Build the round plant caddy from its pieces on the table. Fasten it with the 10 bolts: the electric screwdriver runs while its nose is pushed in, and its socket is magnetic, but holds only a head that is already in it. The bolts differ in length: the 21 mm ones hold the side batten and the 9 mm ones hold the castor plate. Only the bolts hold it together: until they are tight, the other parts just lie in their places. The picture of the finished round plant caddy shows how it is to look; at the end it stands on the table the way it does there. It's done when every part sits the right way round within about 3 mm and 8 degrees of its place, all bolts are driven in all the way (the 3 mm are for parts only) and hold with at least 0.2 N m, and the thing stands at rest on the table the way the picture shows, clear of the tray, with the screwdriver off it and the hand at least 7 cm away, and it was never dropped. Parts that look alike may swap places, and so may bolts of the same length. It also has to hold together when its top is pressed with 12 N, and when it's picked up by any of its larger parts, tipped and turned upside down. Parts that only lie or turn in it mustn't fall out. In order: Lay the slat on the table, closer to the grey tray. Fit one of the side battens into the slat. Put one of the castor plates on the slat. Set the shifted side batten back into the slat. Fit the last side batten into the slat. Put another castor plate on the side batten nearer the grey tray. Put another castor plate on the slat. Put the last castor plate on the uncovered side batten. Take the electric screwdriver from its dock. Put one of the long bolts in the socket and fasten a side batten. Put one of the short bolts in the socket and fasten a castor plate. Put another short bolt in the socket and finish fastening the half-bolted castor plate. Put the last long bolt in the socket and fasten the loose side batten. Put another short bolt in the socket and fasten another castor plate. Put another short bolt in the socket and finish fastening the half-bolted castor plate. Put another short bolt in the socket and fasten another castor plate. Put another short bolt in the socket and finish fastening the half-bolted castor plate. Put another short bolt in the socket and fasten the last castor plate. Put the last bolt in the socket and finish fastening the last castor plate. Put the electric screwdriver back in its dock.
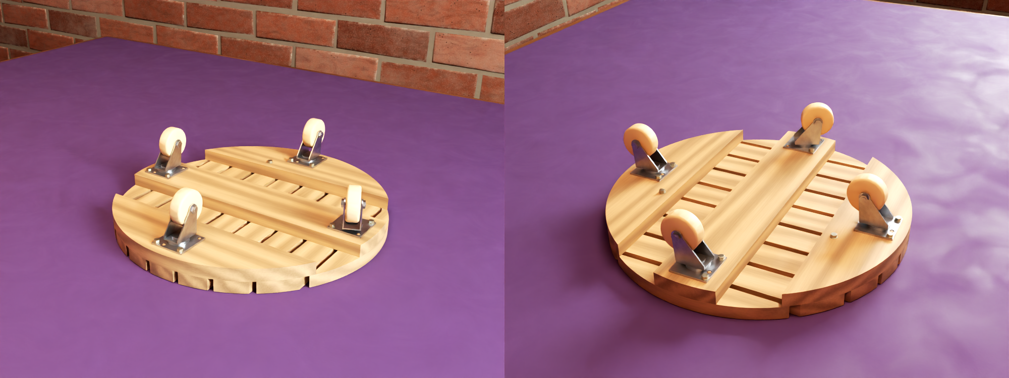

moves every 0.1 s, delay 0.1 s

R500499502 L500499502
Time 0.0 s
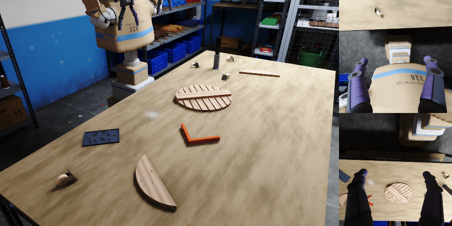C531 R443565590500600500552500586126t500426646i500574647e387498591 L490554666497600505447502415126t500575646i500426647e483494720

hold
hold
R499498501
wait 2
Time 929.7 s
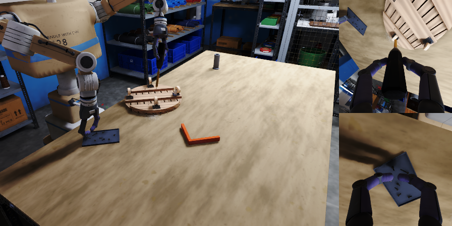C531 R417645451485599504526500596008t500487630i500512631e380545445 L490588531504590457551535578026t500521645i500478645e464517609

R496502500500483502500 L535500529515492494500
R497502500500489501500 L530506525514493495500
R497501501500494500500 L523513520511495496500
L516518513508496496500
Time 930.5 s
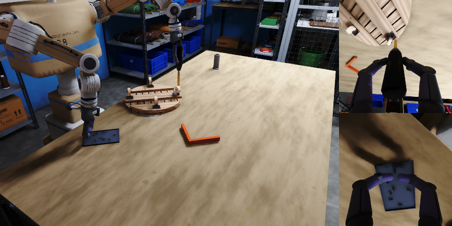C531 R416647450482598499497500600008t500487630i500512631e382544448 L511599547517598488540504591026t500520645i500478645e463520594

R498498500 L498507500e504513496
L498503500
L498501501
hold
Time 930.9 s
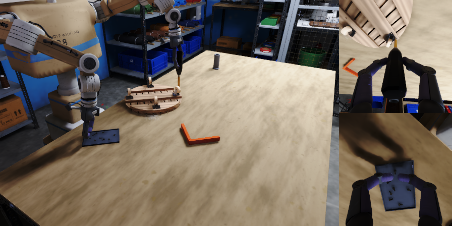C531 R416647450482598499497500600008t500487630i500512631e382544447 L511603547518598488540504591026t500520645i500478646e464524595

hold
hold
hold
hold
hold
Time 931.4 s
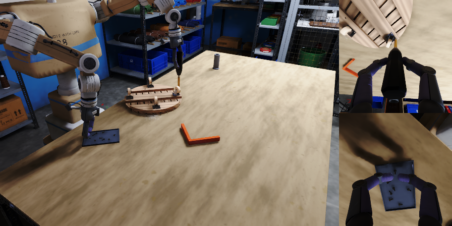C531 R416647450482598499497500600008t500487630i500512631e382544447 L511604547518598488540504591026t500520645i500478645e464524595

hold
hold
hold
hold
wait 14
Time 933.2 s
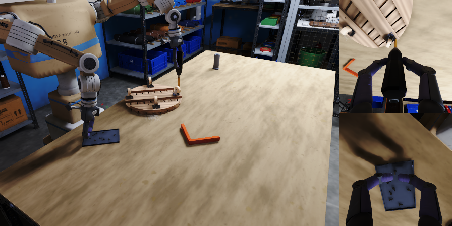C531 R416647450482598499497500600008t500487630i500512631e382544447 L511604547518598488540504591026t500520645i500478645e464524595

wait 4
L497498501
L496498501
L497498501
L498499501
hold
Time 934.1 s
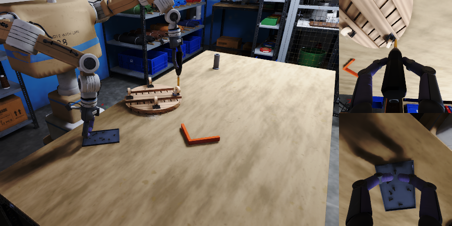C531 R415647450482598499497500600008t500487630i500512631e382544447 L511604547518598488540504591026t500520645i500478645e465524595

L498500501
L498501501
L498501501
L498500500
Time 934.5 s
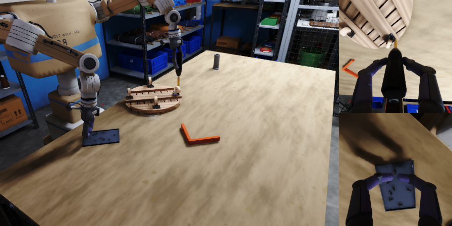C531 R416647450482598499497500600008t500487630i500512631e382544447 L511605548518598488540504592026t500520645i500478645e465524595

L498500500
hold
L498500501
hold
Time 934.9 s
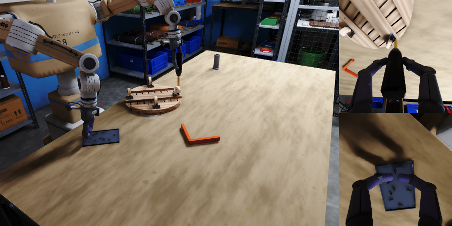C531 R415647450482598499497500600008t500487630i500512631e382544447 L511605547518598488540504591026t500520644i500478645e465524595

hold
L498500501
hold
hold
hold
hold
hold
hold
hold
hold
hold
Lt500469484
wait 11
L498498501
L498496501
L498496500
hold
hold
hold
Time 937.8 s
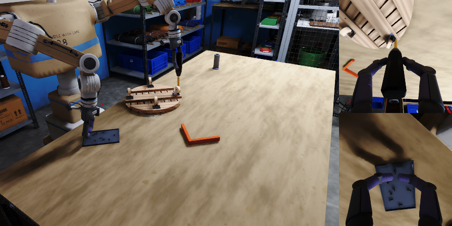C531 R416647450482598499497500600008t500487630i500512631e382544447 L511605547518598488540504591026t500520645i500478646e465524595

L498499501
hold
L498499501
L498499501
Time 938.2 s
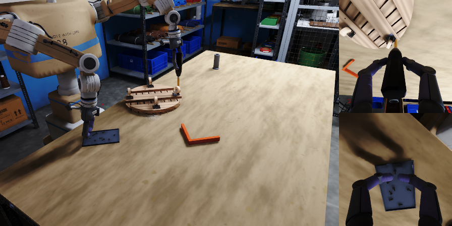C531 R416647450482598499497500600008t500487630i500512631e382544447 L511605547518598488540504591026t500520645i500478646e465524595

L498499501
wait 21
L498498500
L498499500
L497499501
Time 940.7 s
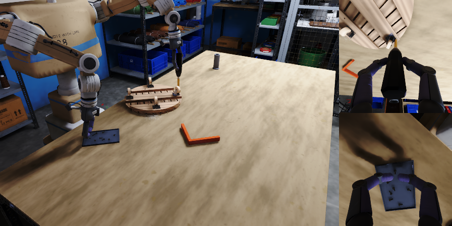C531 R416647450482598499497500600008t500487630i500512631e382544447 L511606547518598488540504591026t500520645i500478646e465525595

L497499501
L498499501
L498500500
hold
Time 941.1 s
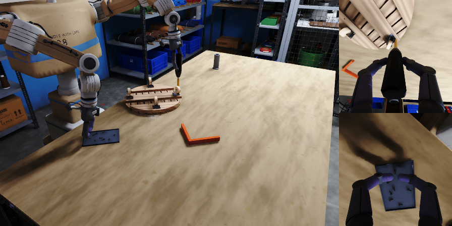C531 R416647450482598499497500600008t500487630i500512631e382544447 L511606547518598488540504591026t500520645i500478646e465525595

L498499501
hold
hold
hold
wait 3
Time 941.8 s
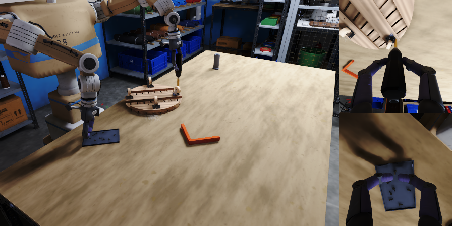C531 R415647450482598499497500600008t500487630i500512631e382544448 L511607547518598488540504591026t500520645i500478645e465525595

hold
hold
hold
hold
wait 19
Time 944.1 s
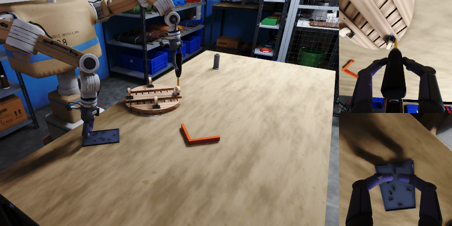C531 R415647450482598499497500600008t500487630i500512631e382544448 L511607547518598488540504591026t500520645i500478645e465525595

hold
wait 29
L498501501
L498502501
L498503501
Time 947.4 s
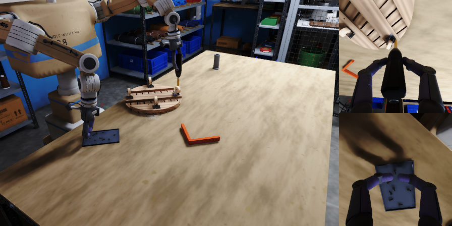C531 R415647450482598499497500600008t500487630i500512631e382544448 L511607547518598488540504591026t500520644i500478645e465525595

hold
hold
L499502501
hold
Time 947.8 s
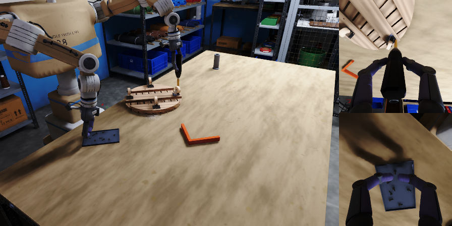C531 R415647450482598499497500600008t500487630i500512631e382544448 L510607547518598488540504591026t500520644i500478645e465526595

L498502501
hold
hold
Le503512496
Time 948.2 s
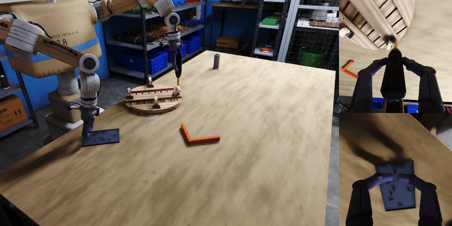C531 R415647450482598499497500600008t500487630i500512631e382544448 L511607547518598488540504591026t500520644i500478645e465526595

hold
L498503501
L498502501
hold
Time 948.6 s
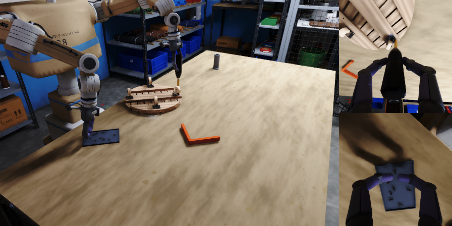C531 R415647450482598499497500600008t500487630i500512631e382544448 L511608547518598488540504591026t500520644i500478645e466528595

L498502501
hold
hold
L498502501
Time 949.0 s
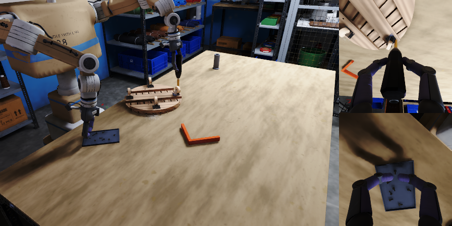C531 R415647450482598499497500600008t500487630i500512631e382544448 L511608547518598488540504591026t500520644i500478645e466528595

hold
L498502501
hold
L498503501
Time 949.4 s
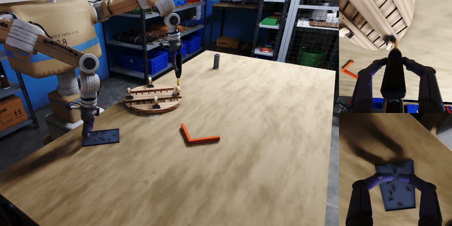C531 R415647450482598499497500600008t500487630i500512631e382544448 L511608547518598488540504591026t500520644i500478645e466528595

hold
hold
hold
hold
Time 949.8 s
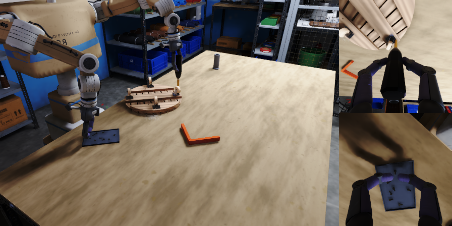C531 R415647450482598499497500600008t500487630i500512631e382544448 L511608547518598488540504591026t500520644i500478645e466528595

hold
R499499501
R499502500
R500505500500499500500 L498502501
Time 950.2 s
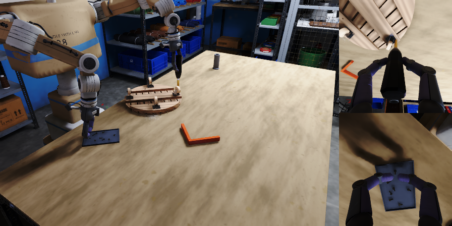C531 R415647450482598499497500600008t500487630i500512631e382545448 L511608547518598488540504591026t500520644i500478645e466528595

R500507500
R500508500500499500500e504513504 L498503501
R499507500
R499504500500499500500 L498502501
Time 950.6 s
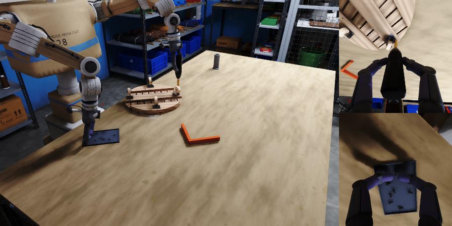C531 R416650450482598499496500600008t500487630i500512631e383548449 L511608547518598488540504592026t500520644i500478645e466528595

R499503501
L498502501
hold
hold
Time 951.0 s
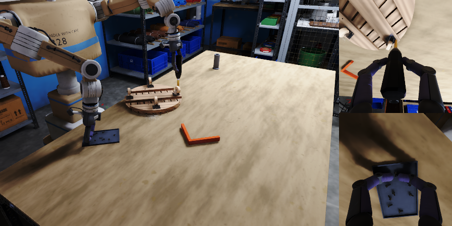C531 R416652450482598499495500600008t500487630i500512630e383550449 L511608547518598488540504591026t500520644i500478645e466528595

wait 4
Rt500500501
hold
Ri500501501
Rt500504500i500495500
R499497501
Rt500504500i500495500
R499499501t500504500i500495500
R499498501t500504500
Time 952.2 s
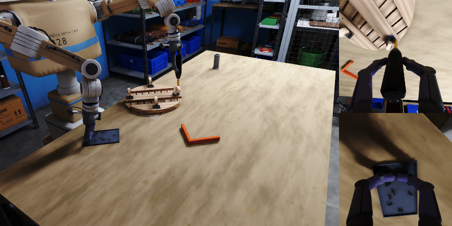C531 R416651450482598499495500600000t500491630i500507631e383549449 L511609547518598488540504591026t500520644i500478645e466528595

R499495500t500505496i500490494
R498493500t500512490i500479484
R498493500t500518484i500471473
R499495500i500472475
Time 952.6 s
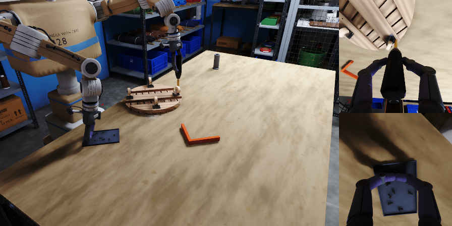C531 R416650450482598499495500600000t500493630i500506631e383548449 L511609547518598488540504591026t500520644i500478645e466528595

R499497500
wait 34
Rt500518484
hold
hold
hold
hold
hold
hold
hold
hold
hold
Ri500472476
hold
hold
hold
